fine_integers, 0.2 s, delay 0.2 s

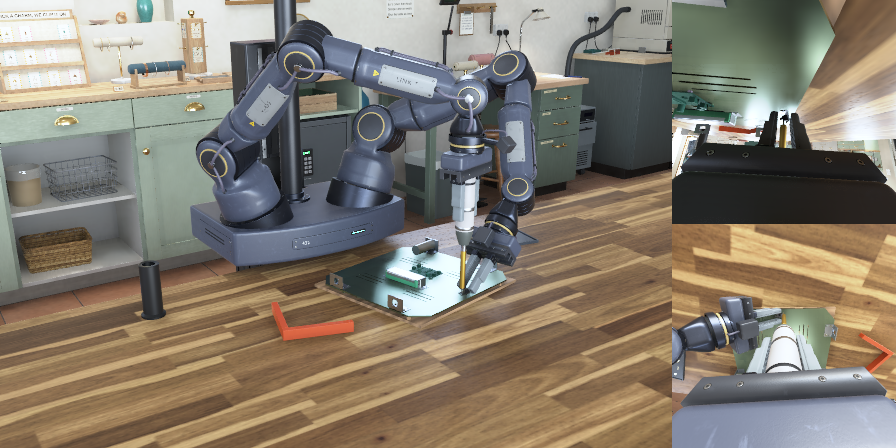R 510 89 191, 0 0 -100, 28 -96 0, 35. L 505 110 33, 16 -72 -67, 98 21 1, 17. Base. Camera 1546 -836 614, -81 50 -31, 53 85 -2
51022,8906,19061,31083,4509,-12,3499,50497,10993,3315,15184,18703,-6638,1707,0,0,0

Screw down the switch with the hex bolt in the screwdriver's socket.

50601,9058,19067,31085,4507,-9,0,50492,10990,3321,15192,18710,-6628,1707,14,-22,0
